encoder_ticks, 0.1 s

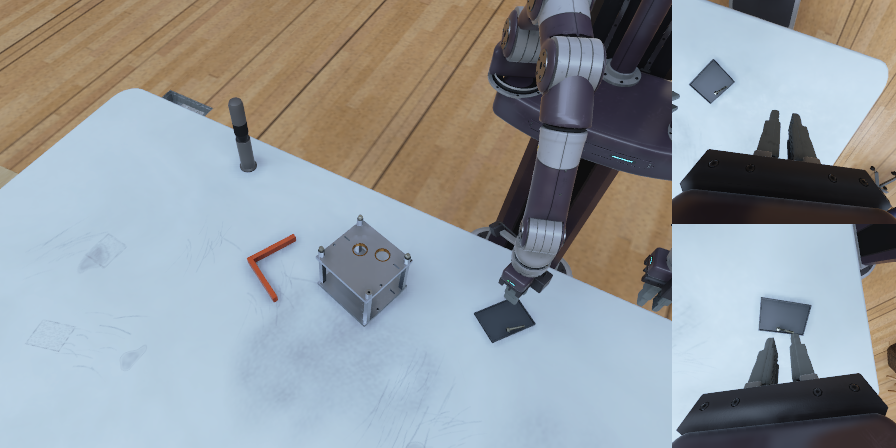R joints -23 32 54 61 8 36 -56, 438 -7 899, -7 6 -100, -95 30 8, 21. L joints 4 -1 63 87 0 31 0, 383 211 979, 0 0 -100, -8 100 0, 16. Torso joints 793. Base. Camera 1066 -72 1863, -50 -29 -81, -49 87 0
1784,2412,2657,2739,2135,2452,1415,21,2093,2035,2769,3038,2048,2399,2052,16,793,0,0,2048

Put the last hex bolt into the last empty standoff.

1762,2461,2654,2697,2145,2445,1212,21,2093,2025,2763,3042,2048,2410,2051,16,786,0,0,2048
